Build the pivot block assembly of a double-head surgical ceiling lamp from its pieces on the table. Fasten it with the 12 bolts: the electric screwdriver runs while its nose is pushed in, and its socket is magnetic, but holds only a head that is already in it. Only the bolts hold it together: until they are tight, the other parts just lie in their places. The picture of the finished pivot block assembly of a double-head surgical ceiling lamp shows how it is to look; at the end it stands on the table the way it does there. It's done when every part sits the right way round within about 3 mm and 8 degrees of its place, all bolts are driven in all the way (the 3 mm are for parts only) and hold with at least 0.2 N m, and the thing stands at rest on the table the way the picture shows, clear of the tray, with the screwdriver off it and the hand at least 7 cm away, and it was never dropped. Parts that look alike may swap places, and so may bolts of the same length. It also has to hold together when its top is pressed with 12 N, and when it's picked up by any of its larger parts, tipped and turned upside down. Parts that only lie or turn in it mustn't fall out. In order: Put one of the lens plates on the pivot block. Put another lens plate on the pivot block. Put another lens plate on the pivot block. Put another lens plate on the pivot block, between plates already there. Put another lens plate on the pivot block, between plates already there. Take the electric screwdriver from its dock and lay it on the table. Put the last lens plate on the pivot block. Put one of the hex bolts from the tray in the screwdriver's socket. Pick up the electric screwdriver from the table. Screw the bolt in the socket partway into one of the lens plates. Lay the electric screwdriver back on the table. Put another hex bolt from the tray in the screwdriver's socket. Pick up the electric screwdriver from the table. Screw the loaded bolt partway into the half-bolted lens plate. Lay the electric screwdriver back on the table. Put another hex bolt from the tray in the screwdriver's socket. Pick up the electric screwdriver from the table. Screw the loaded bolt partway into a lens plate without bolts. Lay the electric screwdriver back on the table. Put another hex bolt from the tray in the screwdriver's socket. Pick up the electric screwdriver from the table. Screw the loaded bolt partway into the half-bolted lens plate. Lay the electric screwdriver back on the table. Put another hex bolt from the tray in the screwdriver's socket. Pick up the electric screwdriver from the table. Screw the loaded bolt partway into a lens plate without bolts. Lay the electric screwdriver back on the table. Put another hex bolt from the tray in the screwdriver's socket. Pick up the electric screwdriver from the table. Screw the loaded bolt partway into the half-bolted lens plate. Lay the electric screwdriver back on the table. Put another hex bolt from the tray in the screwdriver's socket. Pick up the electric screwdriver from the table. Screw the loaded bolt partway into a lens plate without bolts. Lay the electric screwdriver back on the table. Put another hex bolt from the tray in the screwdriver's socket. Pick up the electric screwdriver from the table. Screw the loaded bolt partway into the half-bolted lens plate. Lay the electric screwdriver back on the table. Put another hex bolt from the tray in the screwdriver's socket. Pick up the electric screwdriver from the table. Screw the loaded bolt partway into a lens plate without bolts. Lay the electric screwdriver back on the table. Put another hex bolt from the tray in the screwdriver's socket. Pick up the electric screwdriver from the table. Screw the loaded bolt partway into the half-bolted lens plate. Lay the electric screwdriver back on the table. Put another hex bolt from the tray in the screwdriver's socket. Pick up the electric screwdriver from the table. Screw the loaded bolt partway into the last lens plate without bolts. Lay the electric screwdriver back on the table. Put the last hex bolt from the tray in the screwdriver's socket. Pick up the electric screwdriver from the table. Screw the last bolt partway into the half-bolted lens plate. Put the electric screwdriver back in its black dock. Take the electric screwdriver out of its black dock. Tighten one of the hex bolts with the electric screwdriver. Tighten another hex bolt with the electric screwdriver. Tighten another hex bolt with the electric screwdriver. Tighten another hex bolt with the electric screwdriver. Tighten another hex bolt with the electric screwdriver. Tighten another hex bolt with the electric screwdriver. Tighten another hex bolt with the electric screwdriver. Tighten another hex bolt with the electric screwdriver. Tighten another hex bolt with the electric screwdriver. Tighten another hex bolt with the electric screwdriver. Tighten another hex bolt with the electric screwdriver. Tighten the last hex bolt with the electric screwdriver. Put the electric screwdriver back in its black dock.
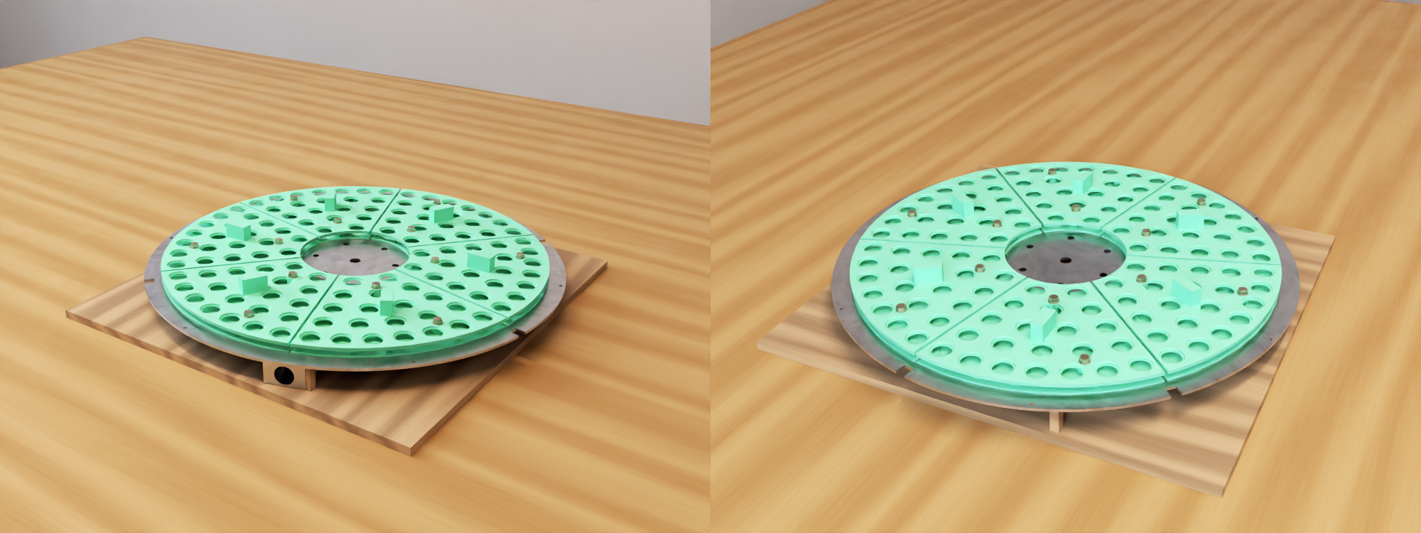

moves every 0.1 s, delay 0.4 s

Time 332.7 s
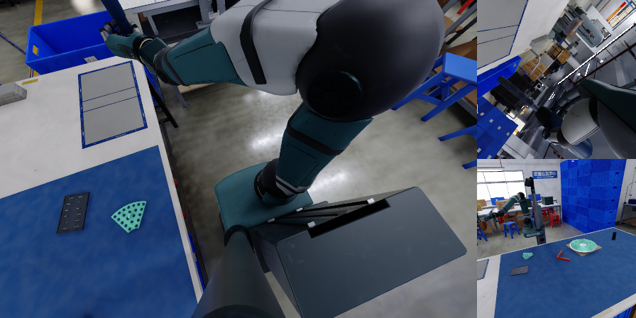C569 R422568375474500597403499474024t515527624i522566625m504566625e525525282

R489499487500497500500 B503500544
R490499487500497500500 B503500549
R491499487500497500500 B504500555
R491499488500497500500t502522493 B504500561
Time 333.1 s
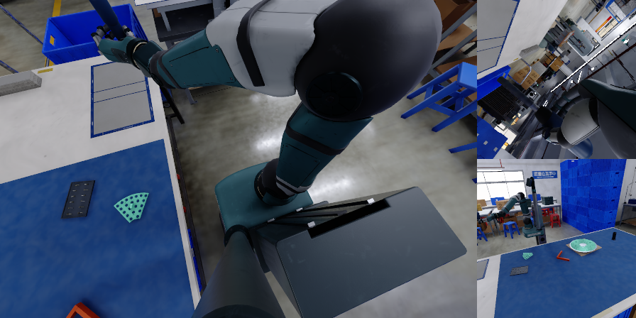C569 R417568370470500596404500470024t515527624i522566625m504566625e525525282

R490500489500497500500 B504500566
R491499488500497500500 B505500570
R493499489500497500500 B506500574
R494499491 B506500578
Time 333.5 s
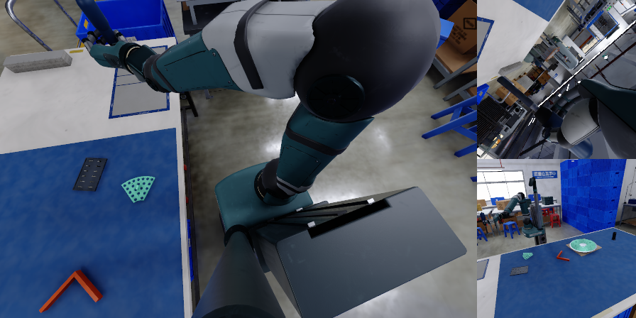C569 R413568365466501594406500466024t515527624i522566625m504566625e525525282

R495499491500498500500 B505500581
R495499492500498500500t501521493 B505500583
R496499493500498500500 B506500585
R496499495 B507500587
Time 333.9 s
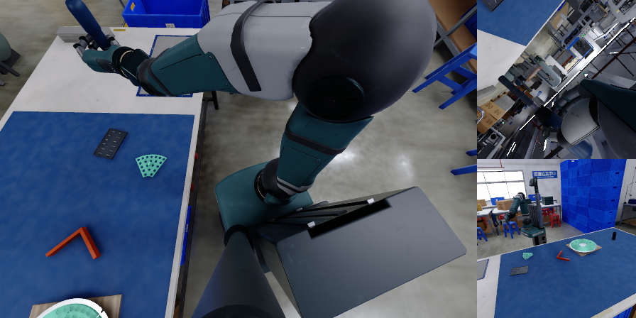C569 R410568361462501593407500462024t516527624i522566625m504566625e525525282

R497499496t501522493 B506500588
R498499496500499500500i499486496 B506500589
R499499496 B506500589
B507500588
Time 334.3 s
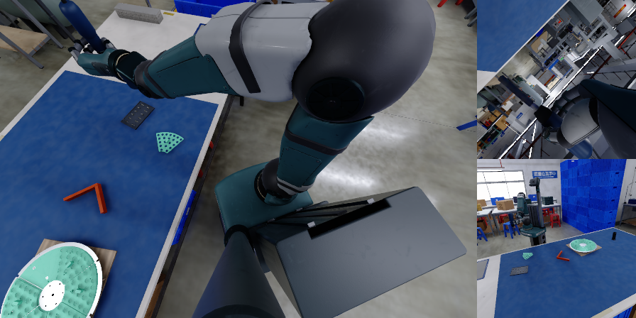C569 R407568358460501592408500460024t516528624i522566625m504566625e525525282

R500500500 B506500586
R501499501t501521493 B506500585
R502499502 B506500583
R504499504500501500500i499487496 B506500579
